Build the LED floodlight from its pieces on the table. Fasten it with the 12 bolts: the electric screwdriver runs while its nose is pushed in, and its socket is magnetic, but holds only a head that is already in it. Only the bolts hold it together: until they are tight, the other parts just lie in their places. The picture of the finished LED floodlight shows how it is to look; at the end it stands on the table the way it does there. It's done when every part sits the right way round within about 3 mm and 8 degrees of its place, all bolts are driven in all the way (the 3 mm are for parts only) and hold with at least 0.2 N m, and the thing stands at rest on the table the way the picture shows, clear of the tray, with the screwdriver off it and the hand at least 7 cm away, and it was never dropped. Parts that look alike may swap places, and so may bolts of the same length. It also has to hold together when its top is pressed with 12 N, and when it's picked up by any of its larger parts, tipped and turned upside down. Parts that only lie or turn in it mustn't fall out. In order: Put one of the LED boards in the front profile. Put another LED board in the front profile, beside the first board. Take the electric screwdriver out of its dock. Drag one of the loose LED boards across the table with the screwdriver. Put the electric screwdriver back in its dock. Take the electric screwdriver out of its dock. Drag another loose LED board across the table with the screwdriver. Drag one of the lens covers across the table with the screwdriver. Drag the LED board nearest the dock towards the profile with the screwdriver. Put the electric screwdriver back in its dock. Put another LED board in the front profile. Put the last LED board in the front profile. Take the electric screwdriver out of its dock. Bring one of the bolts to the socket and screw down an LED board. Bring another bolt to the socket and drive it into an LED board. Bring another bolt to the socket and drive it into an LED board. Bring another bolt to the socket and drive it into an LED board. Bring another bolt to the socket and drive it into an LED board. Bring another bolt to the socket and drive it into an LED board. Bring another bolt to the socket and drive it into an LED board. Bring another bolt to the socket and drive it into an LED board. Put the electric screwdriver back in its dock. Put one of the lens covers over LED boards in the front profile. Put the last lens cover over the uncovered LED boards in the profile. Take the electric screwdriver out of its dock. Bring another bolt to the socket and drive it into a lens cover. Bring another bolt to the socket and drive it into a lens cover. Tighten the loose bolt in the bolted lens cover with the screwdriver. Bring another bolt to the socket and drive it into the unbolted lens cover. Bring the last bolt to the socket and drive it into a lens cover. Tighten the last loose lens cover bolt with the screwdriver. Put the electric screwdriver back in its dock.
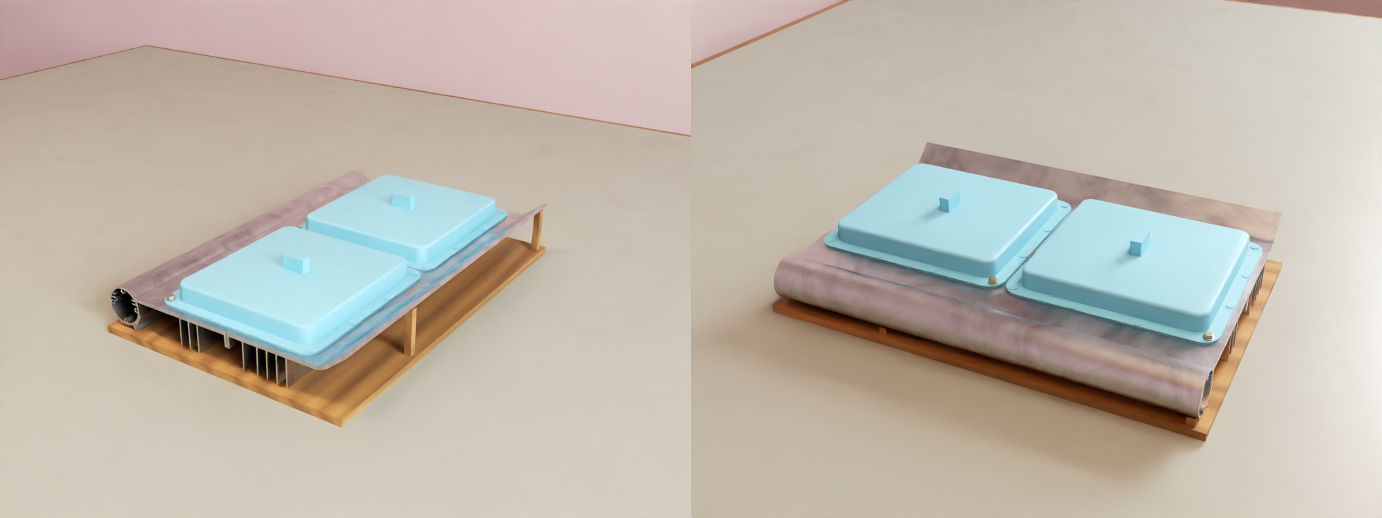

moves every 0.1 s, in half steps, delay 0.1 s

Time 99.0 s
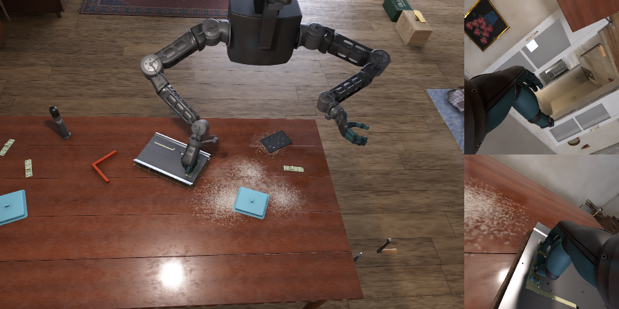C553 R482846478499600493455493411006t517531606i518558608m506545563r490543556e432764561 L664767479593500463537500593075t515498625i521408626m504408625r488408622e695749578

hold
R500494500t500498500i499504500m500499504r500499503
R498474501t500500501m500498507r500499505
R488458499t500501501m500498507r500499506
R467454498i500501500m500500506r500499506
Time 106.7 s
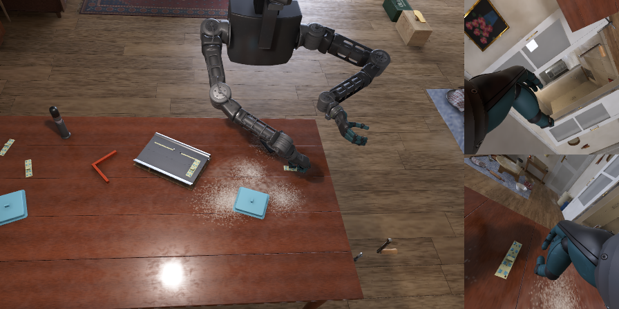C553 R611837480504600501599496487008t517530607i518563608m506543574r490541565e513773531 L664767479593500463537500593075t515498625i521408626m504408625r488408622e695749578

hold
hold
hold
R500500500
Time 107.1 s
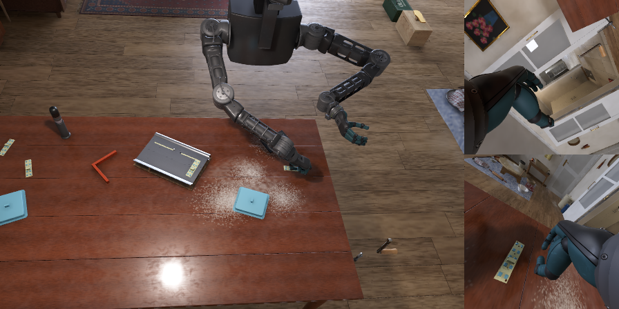C553 R612841480505600499599495489008t517530607i518563608m506543574r490541565e515774532 L664767479593500463537500593075t515498625i521408626m504408625r488408622e695749578

hold
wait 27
R497510511
R491522525
R487530534
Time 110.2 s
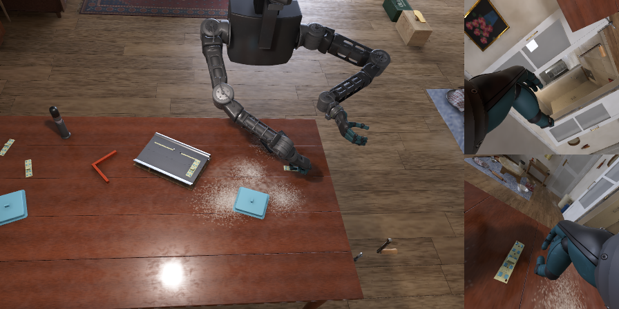C553 R612842481505600499599495489008t517530607i518563608m506543574r490541565e514775532 L664767479593500463537500593075t515498625i521408626m504408625r488408622e695749578

R485530540e465512498
R487530539
R489532533
R493528524
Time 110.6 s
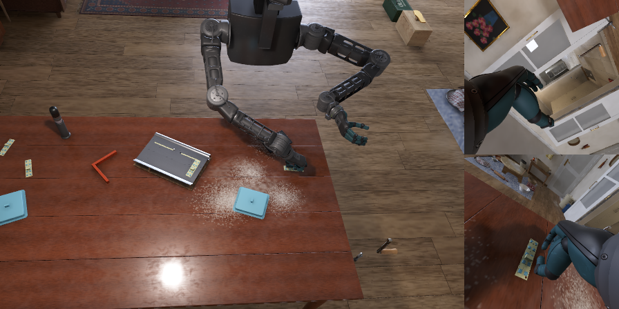C553 R609849490505600499599495489008t517530607i518563608m506543574r490541565e506779532 L664767479593500463537500593075t515498625i521408626m504408625r488408622e695749578

R498522513
R499516503
R500516500
R500512500
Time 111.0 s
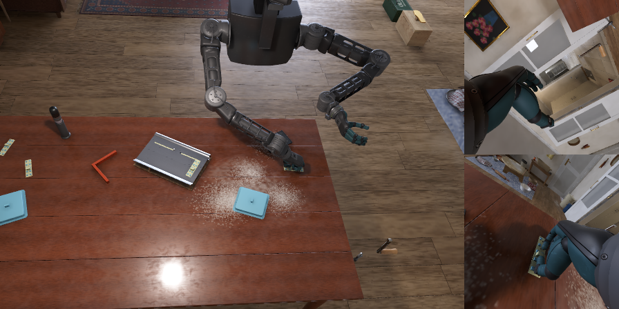C553 R608854492505600499599495489008t517530607i518563608m506543574r490541565e506781533 L664767479593500463537500593075t515498625i521408626m504408625r488408622e695749578

hold
hold
Rt500504500i500496500
Rt500505500i500495500
Ri500495500
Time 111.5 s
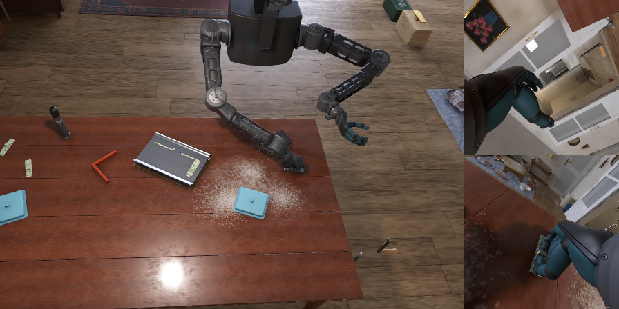C553 R608855492505600499599495489007t517531607i518562608m507543574r490541565e506781534 L664767479593500463537500593075t515498625i521408626m504408625r488408622e695749578

Ri501495500
Ri501495500
Rt501502500i501495500
Rt500499499i500499499
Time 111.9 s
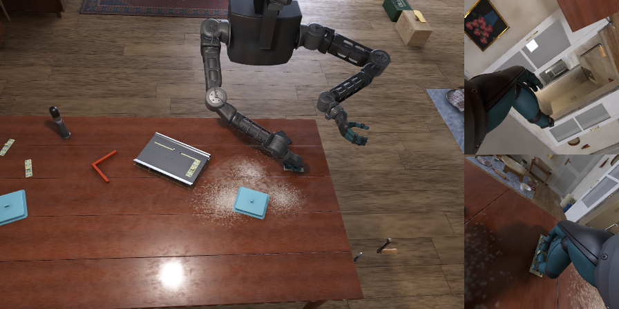C553 R608855492505600499599495489000t517535607i519555609m507543574r490541565e506781534 L664767479593500463537500593075t515498625i521408626m504408625r488408622e695749578

R498502501t500502498i500498498m500500498r500500498
Rt500503497i500497497m500500497r500500497
Rt501504498i501496498m500500497r500500497
Rt501504498m500500497r500500497
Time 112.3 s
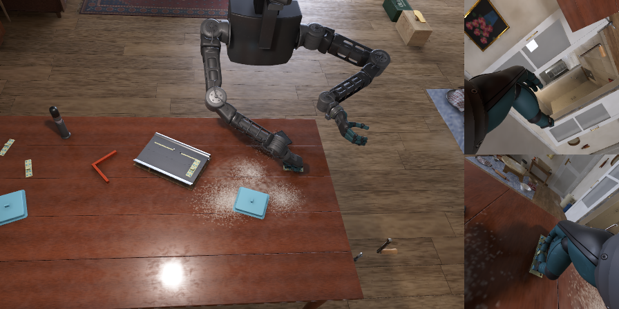C553 R608855492505600499599495489000t517535605i519555607m507543572r490541563e506781534 L664767479593500463537500593075t515498625i521408626m504408625r488408622e695749578

Rm500500497r500500497
Rm500500497
Rm500500497r500501497
Rm500500497
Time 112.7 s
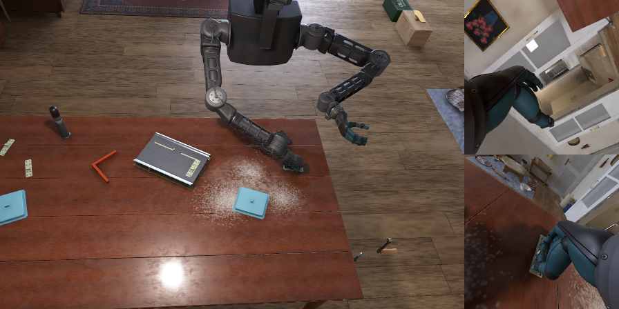C553 R608855492505600499599495489000t518535606i519554607m507543568r490541560e506781534 L664767479593500463537500593075t515498625i521408626m504408625r488408622e695749578

Rm500500497r500501497
Rm500500497r500501498
Rm500501498
Rr500501499
Rm500501499
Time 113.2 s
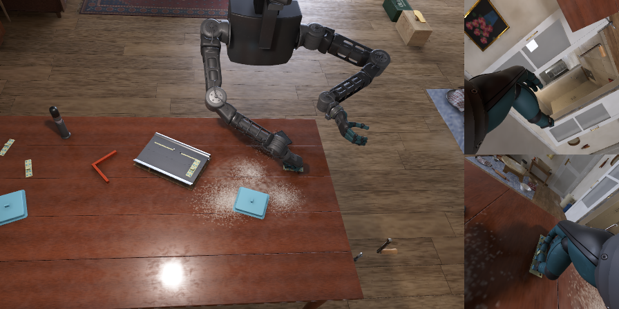C553 R608855492505600499599495489000t518535606i519554607m507545563r490543556e506781534 L664767479593500463537500593075t515498625i521408626m504408625r488408622e695749578

Rt500504499
hold
Ri500496498
hold
hold
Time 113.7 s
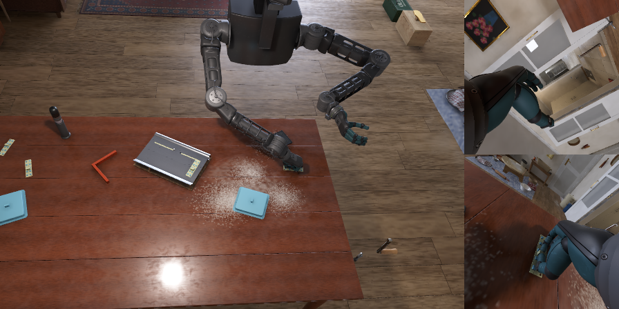C553 R608855492505600499599495489000t517536606i519555608m507545563r490543556e506781534 L664767479593500463537500593075t515498625i521408626m504408625r488408622e695749578

hold
R500496500
R501480502
R500462500
R499444498e482470483
